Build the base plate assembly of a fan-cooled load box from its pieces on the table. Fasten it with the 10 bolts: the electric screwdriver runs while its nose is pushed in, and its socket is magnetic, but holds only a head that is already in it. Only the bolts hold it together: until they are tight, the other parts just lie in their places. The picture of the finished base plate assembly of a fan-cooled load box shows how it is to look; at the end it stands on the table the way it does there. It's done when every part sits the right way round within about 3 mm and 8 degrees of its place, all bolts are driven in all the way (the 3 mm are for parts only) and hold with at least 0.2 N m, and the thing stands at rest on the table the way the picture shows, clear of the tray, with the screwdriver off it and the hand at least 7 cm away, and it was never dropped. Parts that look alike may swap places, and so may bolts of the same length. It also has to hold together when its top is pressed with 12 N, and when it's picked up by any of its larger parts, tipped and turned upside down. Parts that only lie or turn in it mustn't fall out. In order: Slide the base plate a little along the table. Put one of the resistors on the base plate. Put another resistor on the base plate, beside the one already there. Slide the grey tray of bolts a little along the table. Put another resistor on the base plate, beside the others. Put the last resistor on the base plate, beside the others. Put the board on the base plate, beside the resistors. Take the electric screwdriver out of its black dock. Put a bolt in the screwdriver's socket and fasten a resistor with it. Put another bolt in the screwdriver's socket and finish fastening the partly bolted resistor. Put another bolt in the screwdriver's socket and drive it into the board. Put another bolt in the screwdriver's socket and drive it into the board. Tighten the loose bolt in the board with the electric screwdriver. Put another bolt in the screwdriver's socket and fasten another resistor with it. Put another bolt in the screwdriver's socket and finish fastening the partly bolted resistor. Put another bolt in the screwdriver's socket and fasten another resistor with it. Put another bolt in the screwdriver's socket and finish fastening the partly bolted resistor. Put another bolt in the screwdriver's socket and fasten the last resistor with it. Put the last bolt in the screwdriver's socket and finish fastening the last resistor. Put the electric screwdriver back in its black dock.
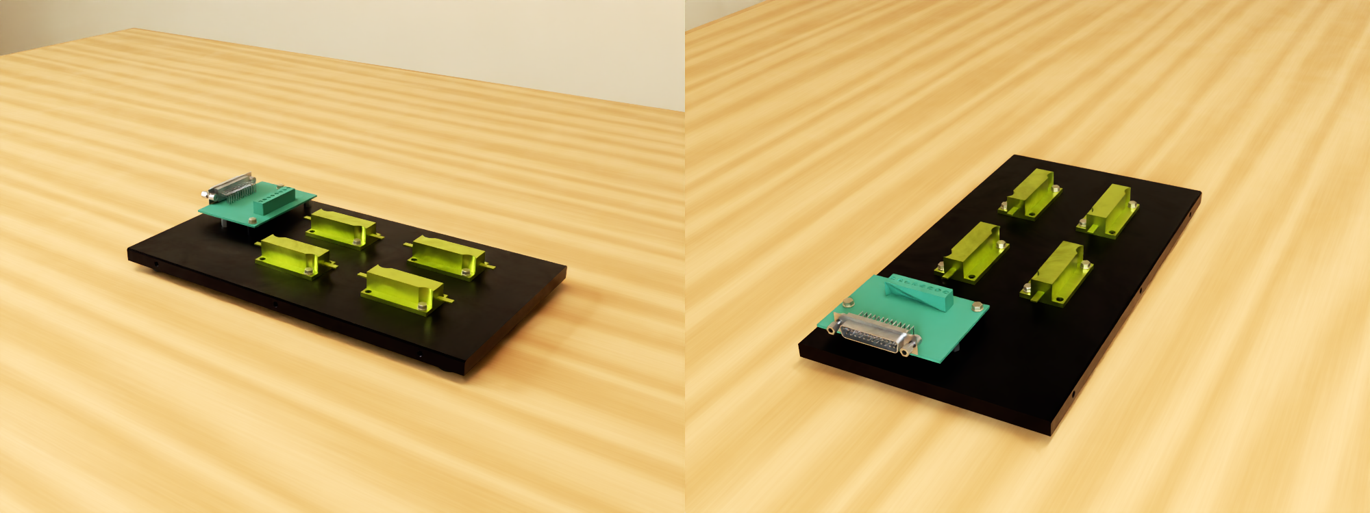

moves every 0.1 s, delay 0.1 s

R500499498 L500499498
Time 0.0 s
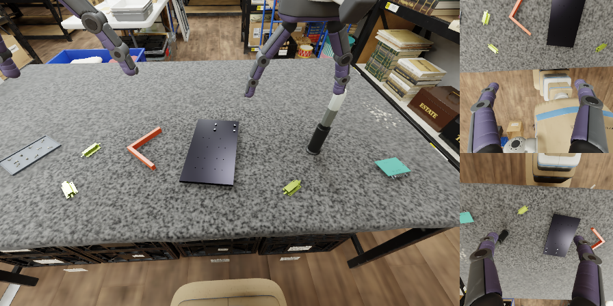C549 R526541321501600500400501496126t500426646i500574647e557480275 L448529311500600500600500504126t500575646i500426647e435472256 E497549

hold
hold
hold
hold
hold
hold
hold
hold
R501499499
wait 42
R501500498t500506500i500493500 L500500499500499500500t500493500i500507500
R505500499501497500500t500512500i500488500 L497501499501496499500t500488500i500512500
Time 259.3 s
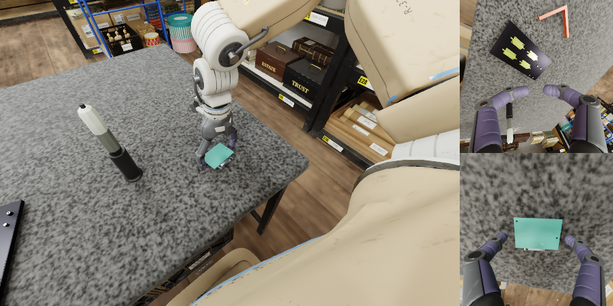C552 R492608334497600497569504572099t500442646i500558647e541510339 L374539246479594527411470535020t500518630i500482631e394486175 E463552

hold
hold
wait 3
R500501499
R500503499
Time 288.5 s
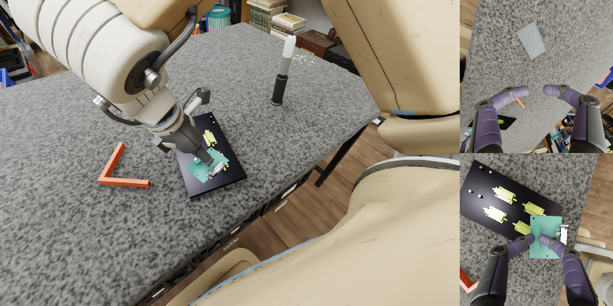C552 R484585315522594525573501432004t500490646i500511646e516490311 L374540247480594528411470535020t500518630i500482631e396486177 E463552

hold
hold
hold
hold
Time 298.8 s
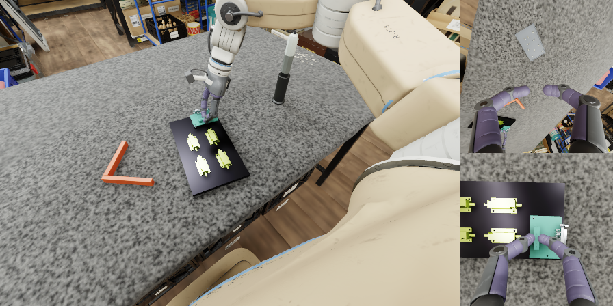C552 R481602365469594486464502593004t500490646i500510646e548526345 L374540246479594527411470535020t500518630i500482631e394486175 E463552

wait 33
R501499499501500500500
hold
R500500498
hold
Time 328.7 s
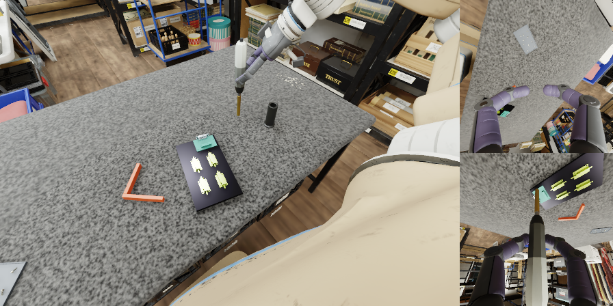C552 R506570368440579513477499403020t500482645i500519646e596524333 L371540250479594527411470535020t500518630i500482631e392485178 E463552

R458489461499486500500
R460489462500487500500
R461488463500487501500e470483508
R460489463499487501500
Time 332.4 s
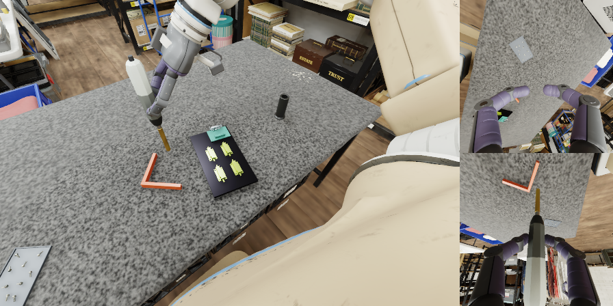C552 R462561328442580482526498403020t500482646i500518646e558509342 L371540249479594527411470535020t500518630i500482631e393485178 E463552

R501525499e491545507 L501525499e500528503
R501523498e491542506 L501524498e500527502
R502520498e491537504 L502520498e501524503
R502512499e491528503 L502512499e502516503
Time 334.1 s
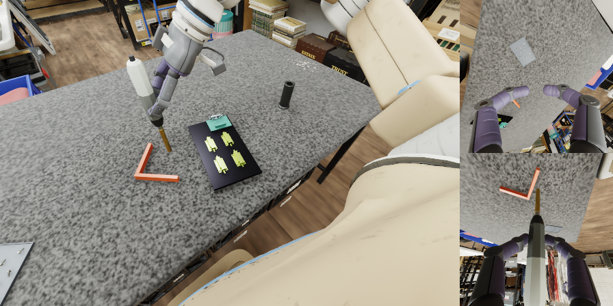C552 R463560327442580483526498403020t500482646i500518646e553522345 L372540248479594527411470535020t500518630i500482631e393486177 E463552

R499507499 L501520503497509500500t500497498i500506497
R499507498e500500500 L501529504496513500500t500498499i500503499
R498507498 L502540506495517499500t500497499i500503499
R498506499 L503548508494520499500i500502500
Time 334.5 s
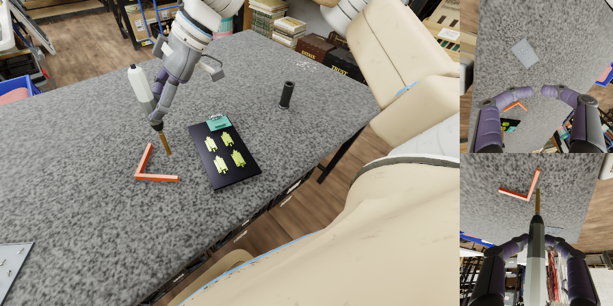C552 R462564326442580482526498403020t500482646i500518646e553523345 L372548250483595525416472547010t500515628i500488628e390489178 E463552

L502552510493522499500t500497500i500503500
L502552510493523499500i500503500
L503551510493523500500t500498500
L504551510494523500500t500502502i500497503e486523528
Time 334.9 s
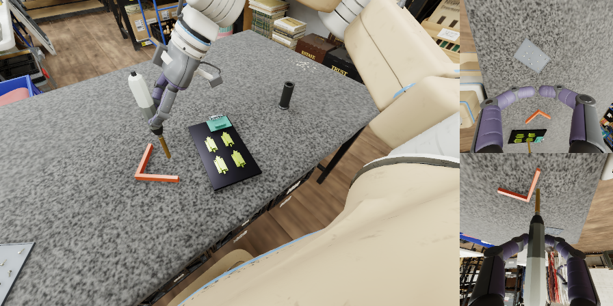C552 R462566326442580482526498403020t500482646i500518646e553524345 L373571253492598519435480573004t500511628i500490628e383496186 E463552

L504552511494523499500e486529531
L503551510493522499500i500497502e487532533
L502551510493522500500
L502549509494521500500i500499500e494530533
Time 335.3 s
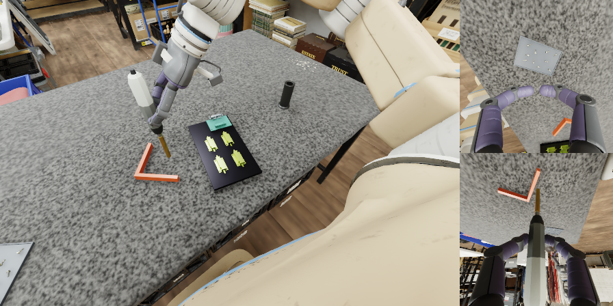C552 R462565326442580483526498403020t500482646i500518646e553524345 L374593258498599510463490592008t500513630i500488631e378507199 E463552

L502541507495518500500
L501530505497514500500e499522522
L501520504498510500500
L502512502499506501500
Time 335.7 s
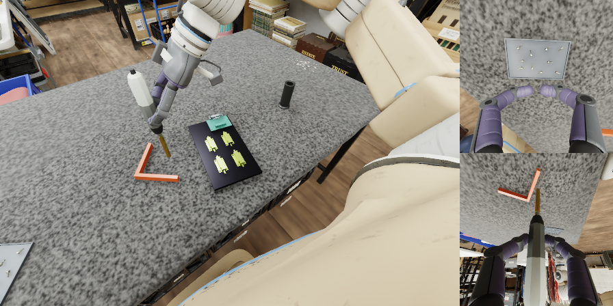C552 R462565326442580483526498403020t500482646i500518646e553524345 L375611261500600502489498599009t500513630i500487631e376517210 E463552

L502505501
hold
L501499499500500500500
hold
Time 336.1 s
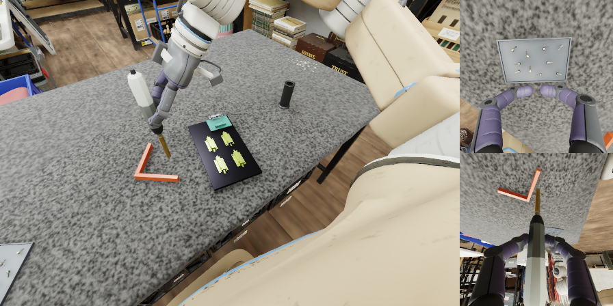C552 R462565326442580483526498403020t500482646i500518646e553524345 L375615262499600501495499600009t500514630i500487631e376519213 E463552

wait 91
L500499500500496500500
L499500501500491500500
L498501503500483500500
L496502504500475500500
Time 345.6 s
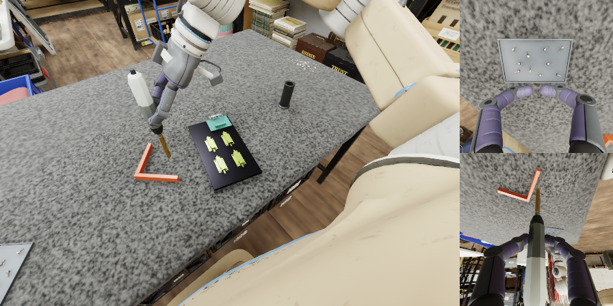C552 R462565326442580483526498403020t500482646i500518646e553524345 L375615262500600500488500599009t500514630i500487631e376520213 E463552

L495504505500465500500
L494505506500458500500
L493506507500454500500
L492506507500452500500
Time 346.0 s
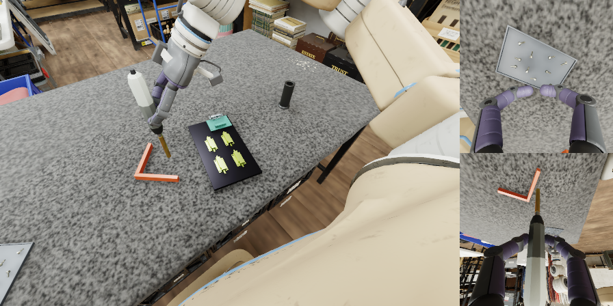C552 R462565326442580483526498403020t500482646i500518646e553524345 L373617265500600500444500583009t500514630i500487631e376524216 E463552

L493506507501455501500
L494507506500460501500
L496507505500468500500
L497506504500476500500
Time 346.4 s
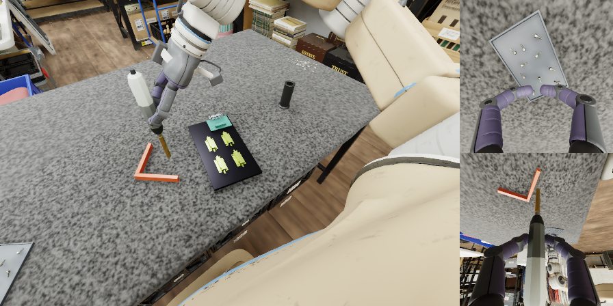C552 R462565326442580483526498403020t500482646i500518646e553524345 L369621268500600500405500530009t500514630i500487631e377529219 E463552

L498505502501484501500
L500504500501492501500
hold
L501499499500500500500
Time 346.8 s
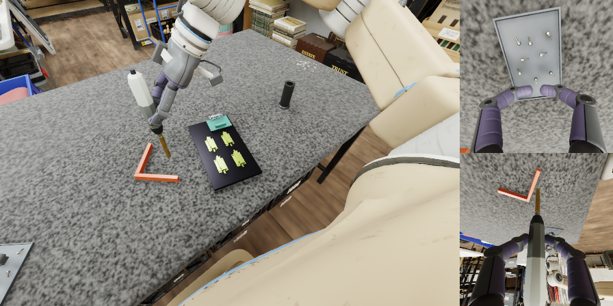C552 R462565326442580483526498403020t500482646i500518646e553524345 L368624270500600500400500505009t500514630i500487631e377533220 E463552

hold
hold
hold
hold
hold
hold
hold
hold
hold
Rt500533482
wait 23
L501499499
L501501499
L501503498500499500500
L501505498
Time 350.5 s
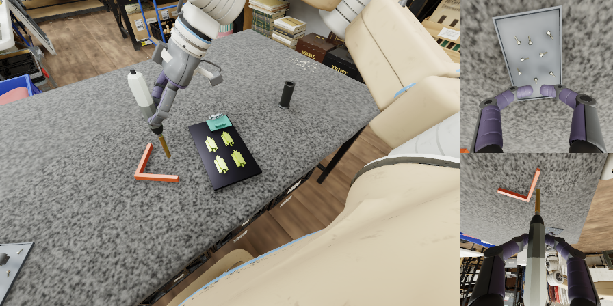C552 R462565326442580482526498403020t500482645i500518646e553524345 L368624270500600500400500505009t500514630i500487631e377533220 E463552

L501506498500499500500
L501506498
L501505499
L501503499
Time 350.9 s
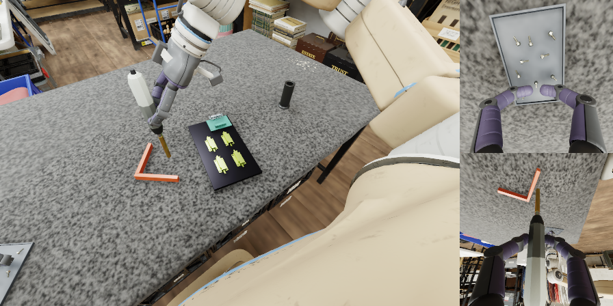C552 R462565326442580482526498403020t500482645i500518646e553524345 L368627269500600500400500503009t500514630i500487631e377535220 E463552

L501501499
L501500499500499500500
hold
hold
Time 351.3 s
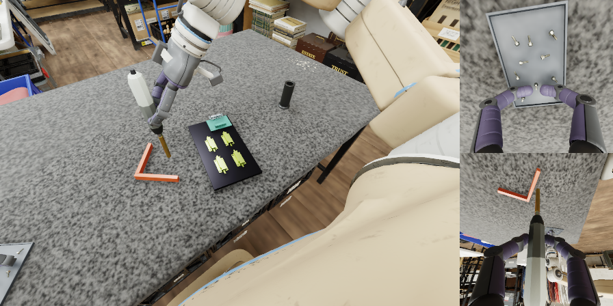C552 R462565326442580482526498403020t500482645i500518646e553524345 L368628269500600500400500503009t500514630i500487631e377536221 E463552

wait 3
L501500499
L501502499
L501503499
L500502499
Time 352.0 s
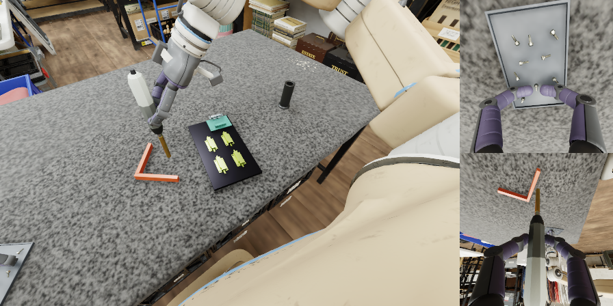C552 R462565326442580482526498403020t500482645i500518646e553524345 L368629269500600500400500502009t500514630i500487631e377536221 E463552

L501502499
L501503499
L501498499
hold
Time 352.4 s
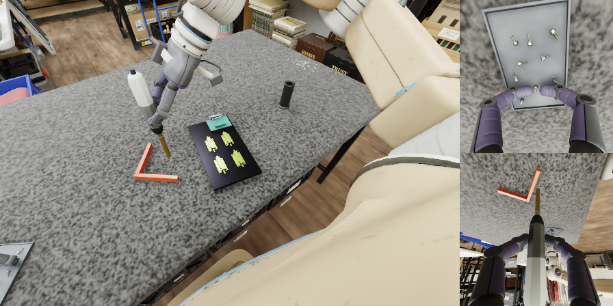C552 R462565326442579483526498403020t500482645i500518646e553524345 L368630270500600500400500502009t500513629i500488630e377537221 E463552

hold
hold
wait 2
Lt500498500i500502500
Lt500495500i500505500
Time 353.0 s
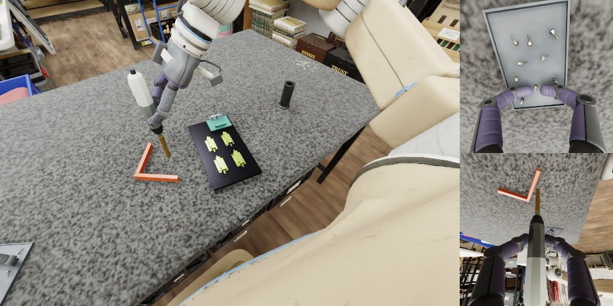C552 R462565326442580482526498403020t500482645i500518646e553524345 L368630269500600500400500502009t500513630i500487631e377537221 E463552

L501499499
L501500499t500496500i500505500
Lt500496500i500505500
L501500499
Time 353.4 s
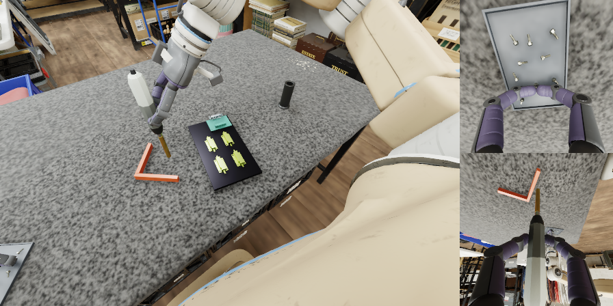C552 R462565326442580483526498403020t500482645i500518646e553524345 L368630270500600500400500502000t500508630i500493630e377537221 E463552

Lt500500499i500503498
Lt500499498i500505497
Lt500497498i500506497
hold
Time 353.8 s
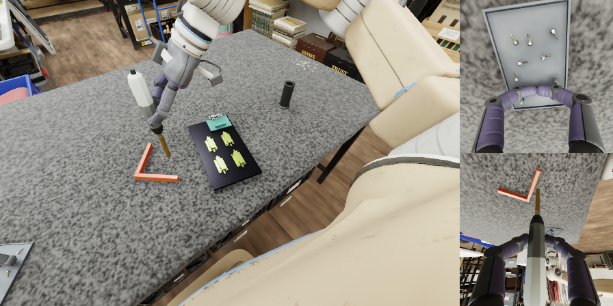C552 R462565326442580482526498403020t500482645i500518646e553524345 L368630270500600500400500502000t500508629i500494630e377537221 E463552

L501499498t500496498i500506497
Lt500495497i500507496
Li500508496
L501500499t500494497i500509495
hold
Lt500493496i500510494
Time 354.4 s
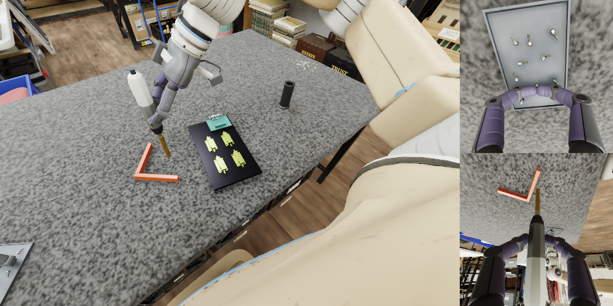C552 R462565326442580482526498403020t500482645i500518646e553524345 L368630269500600500400500502000t500507630i500494630e377537221 E463552

Li500511494
Lt500493495i500512493e500515499
L501499499t500492495i500513492
L501497498
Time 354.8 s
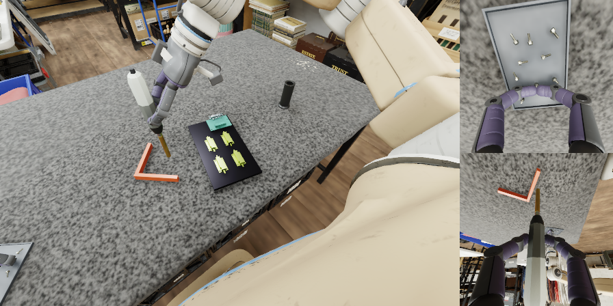C552 R462565326442579482526498403020t500482645i500518646e553523345 L368629270500600500400500502000t500507630i500494630e377538221 E463552

L501493498i500514491
L501488498e501489501
L501484499
L502485500e502486503
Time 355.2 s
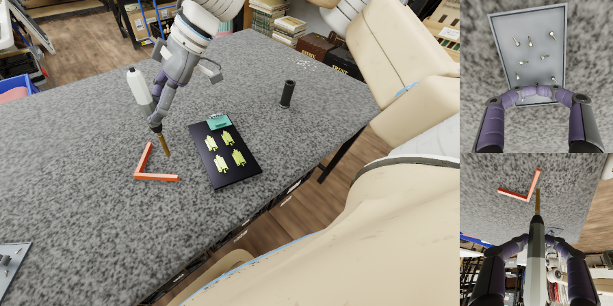C552 R462564326442580482526498403020t500482645i500518646e553523345 L368626269500600500400500502000t500507630i500494630e377536219 E463552

Re499498500 L502488500
hold
hold
L501501497500500500500
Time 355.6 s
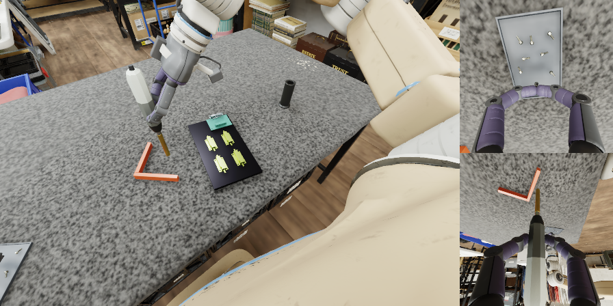C552 R462564326442580482526498403020t500482645i500518646e553522345 L368622269500600500400500503000t500507630i500494631e377531220 E463552

hold
L501498499
hold
hold
hold
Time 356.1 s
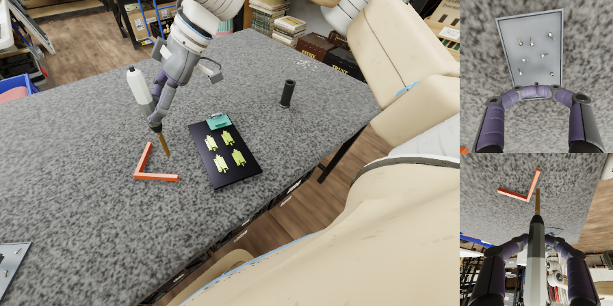C552 R462564326442580482526498403020t500482645i500518646e553522345 L368622269500600500400500503000t500507630i500494631e377531219 E463552

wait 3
R500499500499502499500 L502498500500498500500
R497500502496506498500e497495499 L504498501500496500500
R492503504492512497500 L509497503499490499500
R488507506488518494500 L514497505499482497500e505499511
R484511509483525492500 L521498509498473495500
